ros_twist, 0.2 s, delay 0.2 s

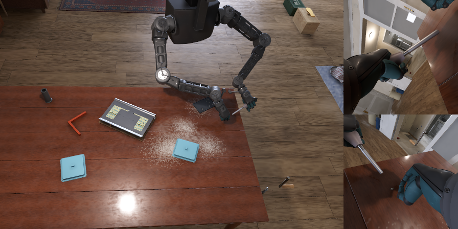R 597 24 22, -6 13 -99, 97 22 -3, 0, tips 17 42 106, 20 51 107, 6 45 64, -10 43 57. L 619 239 48, 57 38 -73, -82 29 -50, 0, tips 36 -63 103, 20 -35 71, 5 -33 71, -9 -30 65. Base. Camera 1368 -804 1419, -52 29 -80, 38 92 8

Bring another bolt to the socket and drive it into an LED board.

right_twist: {linear: {x: 0.007, y: 0.000, z: -0.005}, angular: {x: 0.03, y: -0.03, z: 0.03}}
right_gripper: {position: 0.004}
right_thumb: {thumb_x: 0.000, thumb_y: 0.000, thumb_z: 0.000}
right_index: {index_x: 0.000, index_y: 0.000, index_z: 0.000}
right_middle: {middle_x: -0.001, middle_y: -0.002, middle_z: 0.005}
right_ring: {ring_x: 0.000, ring_y: 0.000, ring_z: 0.000}
left_twist: {linear: {x: 0.000, y: 0.000, z: 0.000}, angular: {x: 0.00, y: 0.00, z: 0.00}}
left_gripper: {position: 0.000}
left_thumb: {thumb_x: 0.000, thumb_y: 0.000, thumb_z: 0.000}
left_index: {index_x: 0.000, index_y: 0.000, index_z: 0.000}
left_middle: {middle_x: 0.000, middle_y: 0.000, middle_z: 0.000}
left_ring: {ring_x: 0.000, ring_y: 0.000, ring_z: 0.000}
cmd_vel: {linear: {x: 0.000, y: 0.000}, angular: {z: 0.00}}
